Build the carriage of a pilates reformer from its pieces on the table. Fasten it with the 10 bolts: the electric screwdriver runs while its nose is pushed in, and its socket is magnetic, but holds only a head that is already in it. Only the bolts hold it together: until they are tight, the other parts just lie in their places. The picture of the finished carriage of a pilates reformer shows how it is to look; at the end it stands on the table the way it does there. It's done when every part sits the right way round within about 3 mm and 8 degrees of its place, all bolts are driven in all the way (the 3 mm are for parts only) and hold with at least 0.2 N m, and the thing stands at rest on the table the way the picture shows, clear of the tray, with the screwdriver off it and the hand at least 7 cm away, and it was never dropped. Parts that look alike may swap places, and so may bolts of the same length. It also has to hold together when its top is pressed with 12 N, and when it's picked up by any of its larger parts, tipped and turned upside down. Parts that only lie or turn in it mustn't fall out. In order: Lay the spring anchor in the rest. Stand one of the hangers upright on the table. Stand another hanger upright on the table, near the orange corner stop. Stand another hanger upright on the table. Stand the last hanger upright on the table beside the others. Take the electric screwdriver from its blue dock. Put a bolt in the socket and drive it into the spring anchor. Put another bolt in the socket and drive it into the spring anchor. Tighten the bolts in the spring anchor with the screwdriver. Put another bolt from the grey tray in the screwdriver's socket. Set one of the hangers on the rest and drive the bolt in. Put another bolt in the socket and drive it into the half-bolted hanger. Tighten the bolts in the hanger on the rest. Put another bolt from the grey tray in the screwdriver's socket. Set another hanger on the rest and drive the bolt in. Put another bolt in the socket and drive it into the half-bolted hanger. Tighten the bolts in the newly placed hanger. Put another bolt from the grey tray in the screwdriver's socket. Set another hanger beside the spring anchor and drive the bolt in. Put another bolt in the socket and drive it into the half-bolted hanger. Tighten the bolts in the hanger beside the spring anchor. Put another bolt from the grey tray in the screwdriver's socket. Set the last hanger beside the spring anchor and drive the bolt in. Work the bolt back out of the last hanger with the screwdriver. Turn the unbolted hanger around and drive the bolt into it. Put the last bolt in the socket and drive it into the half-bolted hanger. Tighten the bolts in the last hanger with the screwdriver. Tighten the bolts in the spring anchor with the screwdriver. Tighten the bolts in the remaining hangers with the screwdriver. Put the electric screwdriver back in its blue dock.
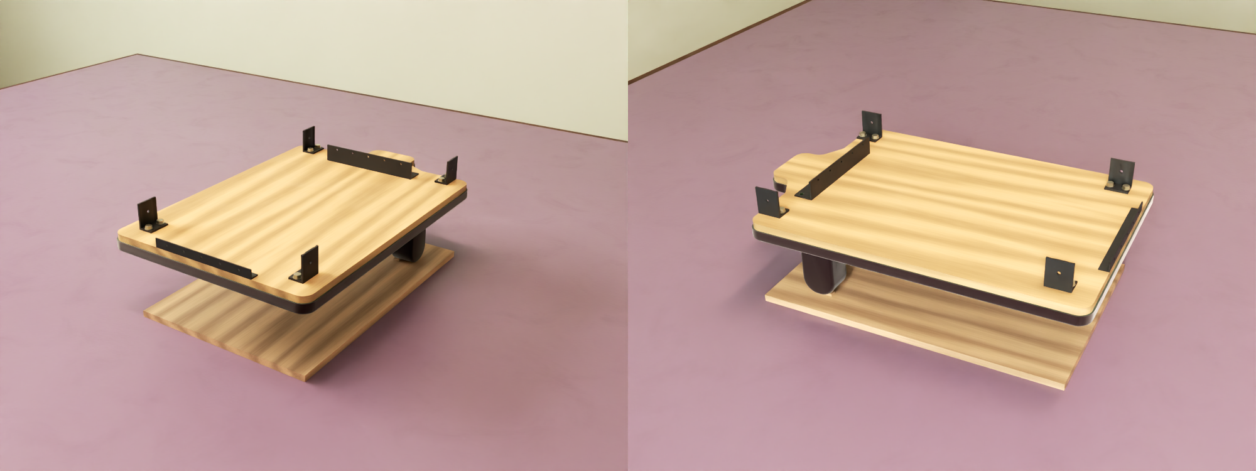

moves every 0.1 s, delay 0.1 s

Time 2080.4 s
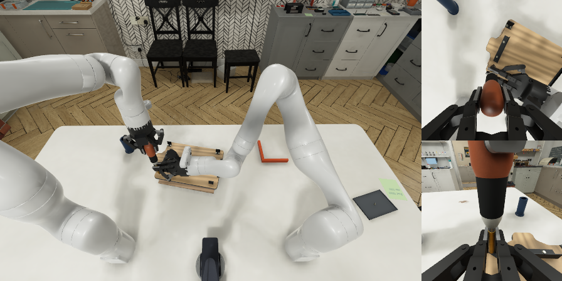C550 R446671355405530512513500599010e552582373 L445642355499600501597500523034e418528289

R501499501501488500500
R501499500500489500500
R501499500500490500500
R501499500500490500500
R501499500500491500500
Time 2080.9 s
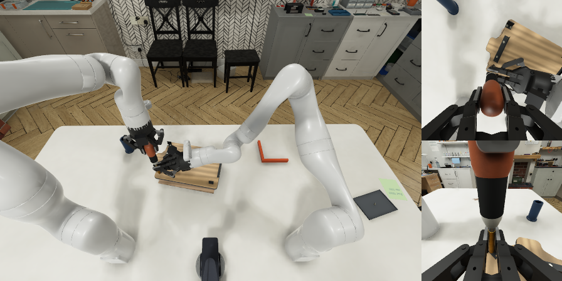C550 R446671355405530492492500600010e567586379 L445642355500600501597500523034e418528289

R501500501501493500500
R501500502501494500500e518516509
R501499502500495500500
R500499502500496500500
R500500502500496500500
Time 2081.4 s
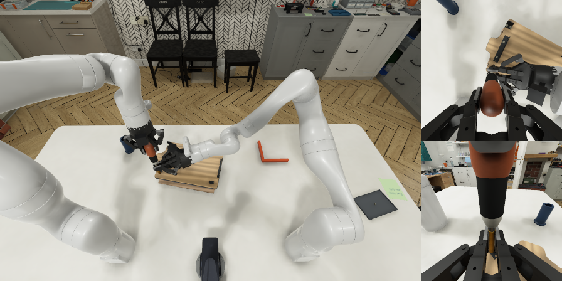C550 R446671356407531481480500598010e577594384 L445642355500600500597500523034e418528289

R500500501500496501500
R500500502500496501500e505507503
R500499502500495501500
R500499502500495500500e497497499
R500499501500494500500
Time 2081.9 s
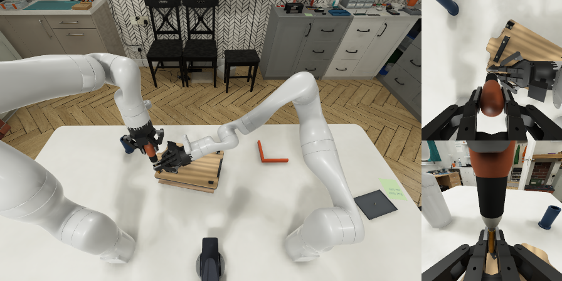C550 R446671356409530473471500596010e579598385 L445642355499600501597500523034e418528289

R499499501501493500500
R499499501501490500500
R499499502500487500500
R499499502500485500500
R499499502501485500500
